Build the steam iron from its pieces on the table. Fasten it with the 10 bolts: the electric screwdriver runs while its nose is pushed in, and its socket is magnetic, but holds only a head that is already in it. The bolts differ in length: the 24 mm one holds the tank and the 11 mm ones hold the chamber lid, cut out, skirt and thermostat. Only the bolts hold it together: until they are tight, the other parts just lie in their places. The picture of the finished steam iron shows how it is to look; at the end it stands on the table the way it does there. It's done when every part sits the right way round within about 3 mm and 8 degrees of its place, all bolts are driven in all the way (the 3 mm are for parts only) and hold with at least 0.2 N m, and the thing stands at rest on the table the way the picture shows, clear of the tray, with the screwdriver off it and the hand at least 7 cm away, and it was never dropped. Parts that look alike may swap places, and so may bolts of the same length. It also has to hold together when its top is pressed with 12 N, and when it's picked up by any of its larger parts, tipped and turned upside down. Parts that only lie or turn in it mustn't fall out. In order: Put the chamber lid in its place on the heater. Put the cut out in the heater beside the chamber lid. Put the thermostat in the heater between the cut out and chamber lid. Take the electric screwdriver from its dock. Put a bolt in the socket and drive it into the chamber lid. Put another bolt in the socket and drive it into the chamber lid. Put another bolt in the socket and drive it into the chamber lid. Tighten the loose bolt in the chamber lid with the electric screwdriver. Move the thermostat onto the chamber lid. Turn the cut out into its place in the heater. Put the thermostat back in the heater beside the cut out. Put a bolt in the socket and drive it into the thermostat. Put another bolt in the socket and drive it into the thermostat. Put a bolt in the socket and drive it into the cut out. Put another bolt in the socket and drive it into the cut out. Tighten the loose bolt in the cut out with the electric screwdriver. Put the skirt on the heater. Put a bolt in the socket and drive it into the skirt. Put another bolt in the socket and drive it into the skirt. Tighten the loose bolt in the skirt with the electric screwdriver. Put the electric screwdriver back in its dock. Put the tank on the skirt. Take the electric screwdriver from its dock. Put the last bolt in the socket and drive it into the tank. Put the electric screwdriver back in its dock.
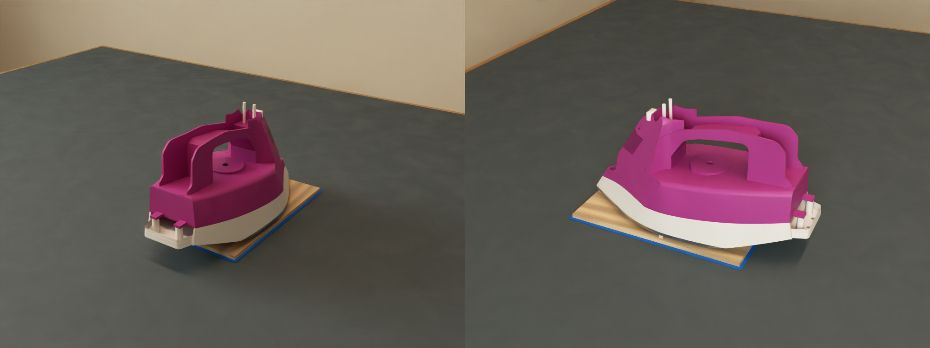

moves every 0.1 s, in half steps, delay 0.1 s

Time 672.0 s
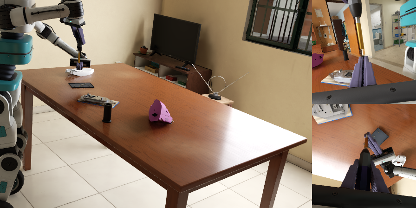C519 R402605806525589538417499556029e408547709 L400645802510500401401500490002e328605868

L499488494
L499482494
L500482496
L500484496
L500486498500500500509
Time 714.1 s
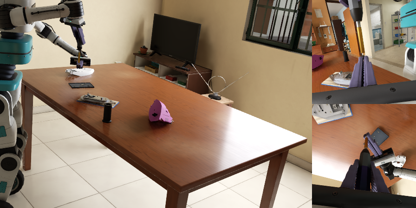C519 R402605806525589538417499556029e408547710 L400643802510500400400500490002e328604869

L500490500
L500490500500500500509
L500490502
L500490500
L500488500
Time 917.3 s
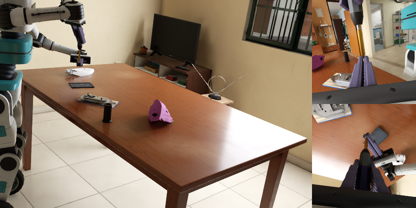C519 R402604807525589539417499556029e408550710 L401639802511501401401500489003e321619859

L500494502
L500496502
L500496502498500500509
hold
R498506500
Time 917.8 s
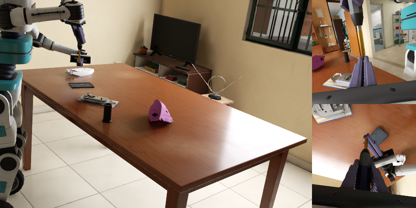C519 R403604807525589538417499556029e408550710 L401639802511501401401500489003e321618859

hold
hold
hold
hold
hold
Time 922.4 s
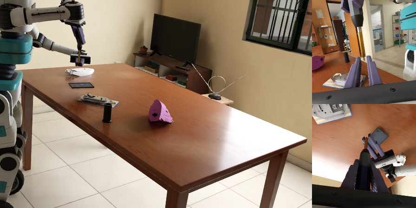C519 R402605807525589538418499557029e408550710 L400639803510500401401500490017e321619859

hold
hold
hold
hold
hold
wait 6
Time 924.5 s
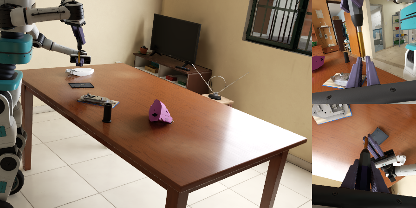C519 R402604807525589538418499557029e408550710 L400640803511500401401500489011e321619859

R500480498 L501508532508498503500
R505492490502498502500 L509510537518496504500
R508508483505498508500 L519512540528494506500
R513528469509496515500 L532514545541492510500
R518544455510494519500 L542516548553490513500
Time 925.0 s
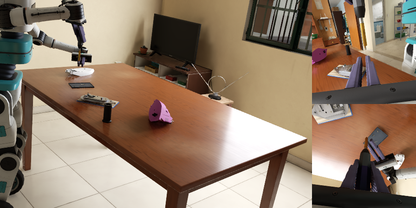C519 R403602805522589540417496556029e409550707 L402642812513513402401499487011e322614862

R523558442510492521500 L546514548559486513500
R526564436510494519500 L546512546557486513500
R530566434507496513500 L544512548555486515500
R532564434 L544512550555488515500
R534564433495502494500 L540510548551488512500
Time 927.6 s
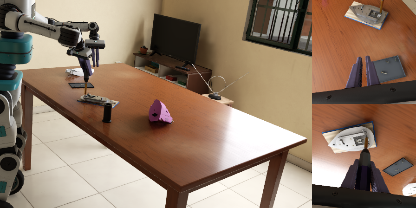C519 R421642770525589538417499556029e411574670 L422648836517586451406500466011e335596871

hold
hold
hold
hold
hold
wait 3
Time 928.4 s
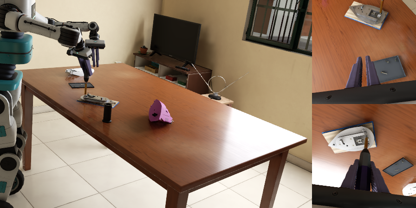C519 R421642770525589538417499556029e411574670 L422648836517586451406500466011e335596871

hold
hold
hold
hold
hold
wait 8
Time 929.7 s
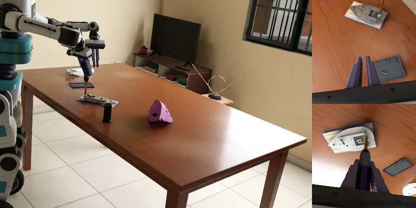C519 R421642770525589538417499556029e411574670 L422648836517586451406500466011e335596871

hold
hold
hold
hold
hold
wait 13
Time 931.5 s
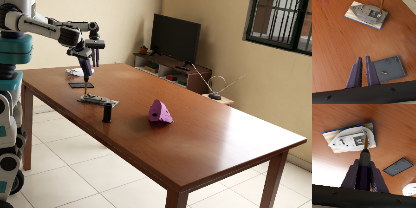C519 R421642770525589538417499556029e411574670 L422648836517586451406500466011e335596871

hold
hold
hold
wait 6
R500500500
hold
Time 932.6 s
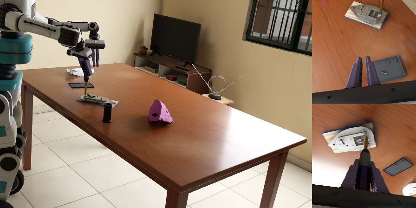C519 R421642770525589538417499556029e411574670 L422648836517586451406500466011e335596871

R500502500
R500504500
R500506500
hold
R500500498
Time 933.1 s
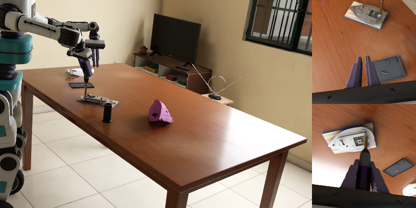C519 R421643770525589538417499556029e411575671 L422648836517586451406500466011e335596871

hold
R500500500
hold
R502500500
R502500500
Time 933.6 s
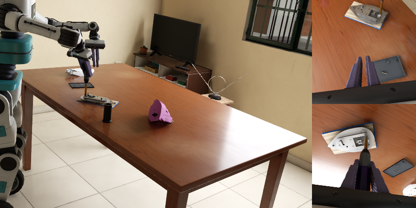C519 R421644770524589538417499556029e411575671 L422648836517586451406500466011e335596871

R500500500
R500500500
R500500498
R500500498
hold
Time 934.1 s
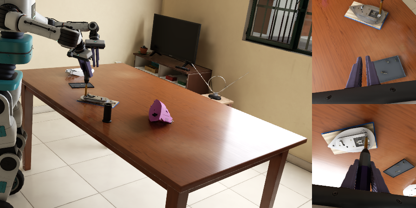C519 R421644770525589538417499556029e411576670 L422648836517586451406500466011e335596871

hold
hold
hold
hold
hold
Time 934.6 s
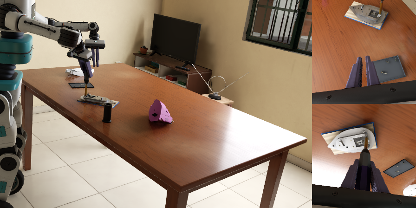C519 R421644770525589538417499556029e410576670 L422648836517586451406500466011e335596871

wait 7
R500500502
hold
R498500500
hold
R498502498
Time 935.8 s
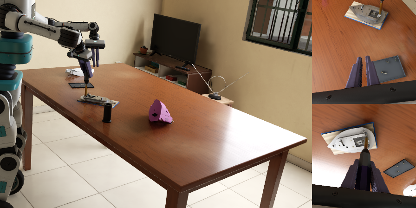C519 R421645770525589538417499556029e411576671 L422648836517586451406500466011e335596871

hold
R500502500
R500502500
hold
hold
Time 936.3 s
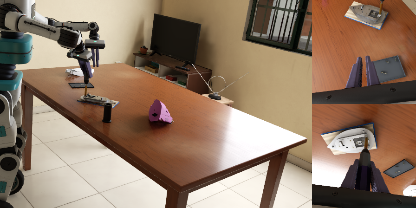C519 R421645770524589538417499556029e410576670 L422648836517586451406500466011e335596871

hold
hold
hold
hold
hold
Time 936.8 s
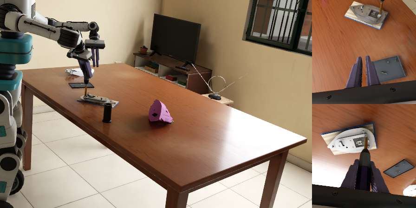C519 R421645770525589538417499556029e410576670 L422648836517586451406500466011e335596871

hold
hold
hold
hold
hold
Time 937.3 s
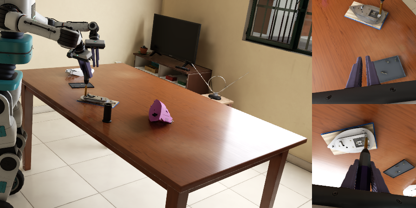C519 R421645770525589538417499556029e410576670 L422648836517586451406500466011e335596871

hold
hold
hold
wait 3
R500502498
R500506498
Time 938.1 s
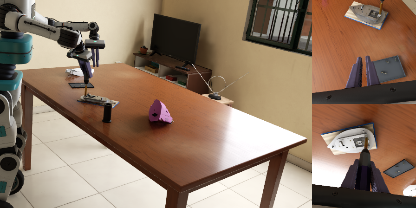C519 R421645770525589538417499556029e410576670 L422648836517586451406500466011e335596871

R498510496
R498512496
R498512496
hold
R498512496498502500500
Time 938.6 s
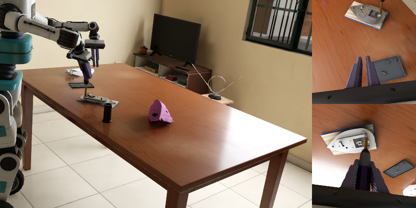C519 R421646769525589539417499556029e410577670 L422648836517586451406500466011e335596871

hold
hold
R500510498
hold
R500510498
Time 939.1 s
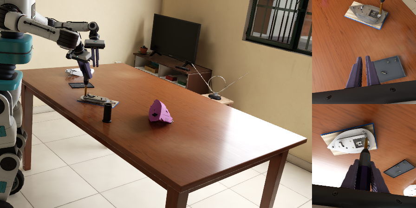C519 R421646769526589539418499557029e410577670 L422648836517586451406500466011e335596871

hold
hold
hold
R500510498
hold
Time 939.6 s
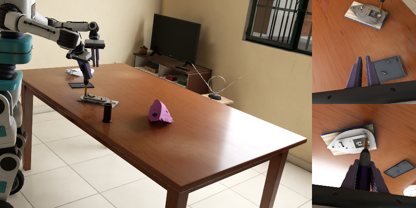C519 R421646769525589538418499557029e410577670 L422648836517586451406500466011e335596871

hold
R500510498
R500512496
R500510496
R500506498
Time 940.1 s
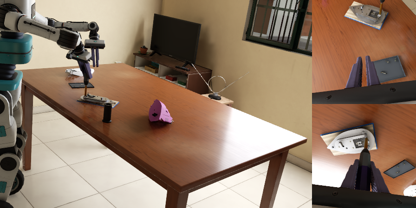C519 R421646769525589538418499557029e410577670 L422648836517586451406500466011e335596871

R500502500
R502498502
R502494502
hold
hold
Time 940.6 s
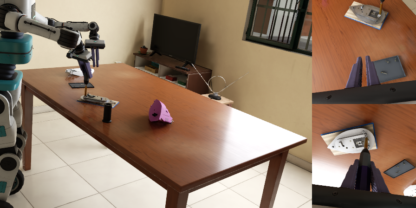C519 R421646769525589538418499557029e410577670 L422648836517586451406500466011e335596871

hold
hold
hold
hold
hold
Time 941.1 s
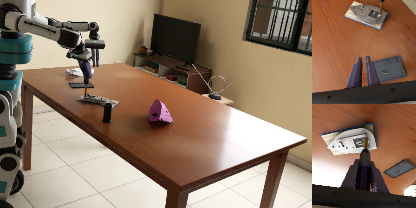C519 R421646770525589538418499557029e410576671 L422648836517586451406500466011e335596871

hold
R500500500
R500504500
R500508500
R500512500
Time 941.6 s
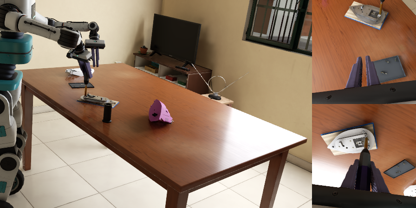C519 R421646770525589537418499557029e410576671 L422648836517586451406500466011e335596871

R500512498
R500510498
hold
R500510500
hold
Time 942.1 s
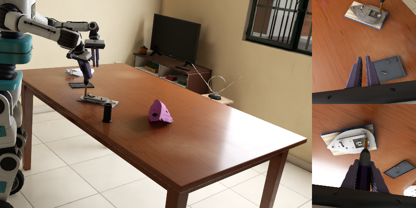C519 R421646770525589538418499557029e410577671 L422648836517586451406500466011e335596871

hold
hold
hold
R500510500
hold
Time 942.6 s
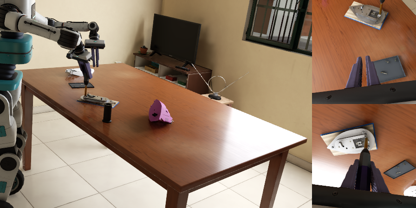C519 R421646770525589537418499557029e410577671 L422648836517586451406500466011e335596871

hold
R500510500
hold
R502510498
hold
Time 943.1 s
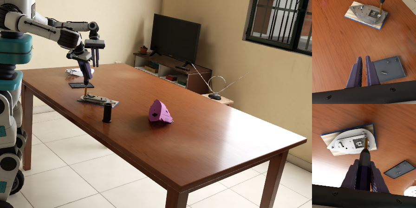C519 R421647770525589537418499557029e410577671 L422648836517586451406500466011e335596871

R500510498
R500510500
hold
hold
hold
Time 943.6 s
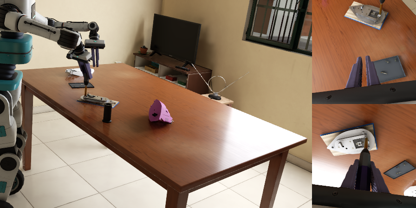C519 R421647770525589537418499557029e410577671 L422648836517586451406500466011e335596871

hold
R500510498
hold
hold
hold
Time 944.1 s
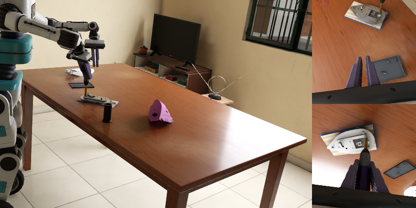C519 R421647770525589537418499557029e410577671 L422648836517586451406500466011e335596871

hold
hold
hold
hold
hold
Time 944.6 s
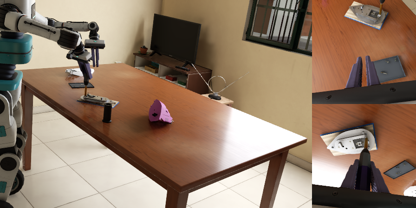C519 R421647770525589538418499557029e410577671 L422648836517586451406500466011e335596871

hold
hold
hold
hold
hold
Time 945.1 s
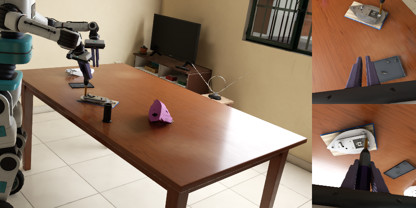C519 R421647770525589538418499557029e410577671 L422648836517586451406500466011e335596871

hold
hold
hold
hold
hold
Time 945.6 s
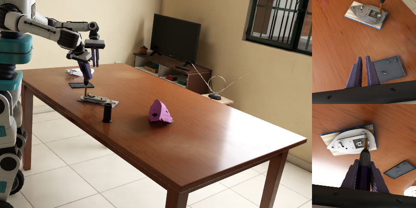C519 R421647770525589538418499557029e410577671 L422648836517586451406500466011e335596871

R502504498
R502496498
R502484500
R502472504
R503464512
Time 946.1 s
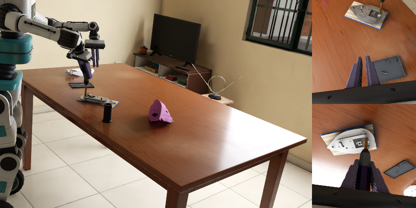C519 R421646770525589538418499557029e410577670 L422648836517586451406500466011e335596871

R502474520
R504490520
R506498521
R503502514
R501504506
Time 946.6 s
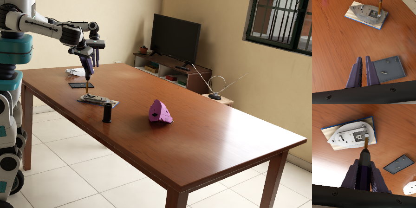C519 R422641774525589538418499557029e412574675 L422648836517586451406500466011e335596871

R500504502
hold
hold
hold
hold
hold
hold
hold
R500498500
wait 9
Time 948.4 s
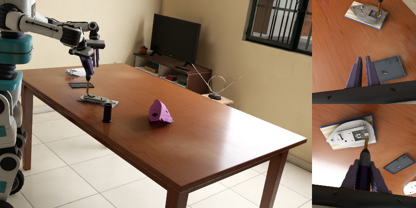C519 R423642775525589538418499557029e412575676 L422648836517586451406500466011e335596871

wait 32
R500500500
R498504500
R498510500
R498512500
R498510500
R498510498
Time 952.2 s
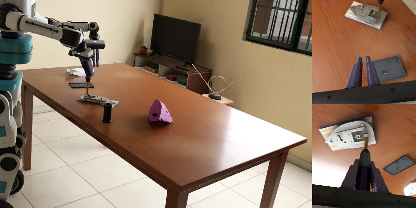C519 R422644775525589538418499557029e411576676 L422648836517586451406500466011e335596871

R498510498
R498510496
R499510494
R498510496
R498512496
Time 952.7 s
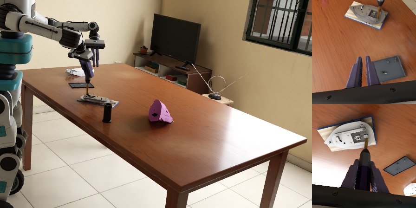C519 R422646775526589539418499557029e411577675 L422648836517586451406500466011e335596871

hold
hold
hold
R498510496
hold
